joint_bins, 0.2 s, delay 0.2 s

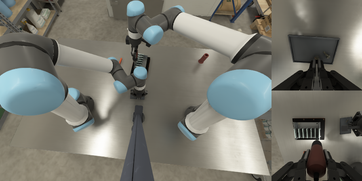R joints 42 12 93 105 90 -43, 393 59 242, 0 1 -100, -100 10 0, 36. L joints 53 9 132 135 82 -122, 160 9 31, -18 0 -98, 9 -100 -1, 4. Camera -104 6 838, 36 4 -93, 10 -100 0

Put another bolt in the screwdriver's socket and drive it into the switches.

128 128 128 128 128 128 80 128 128 128 127 128 128 9
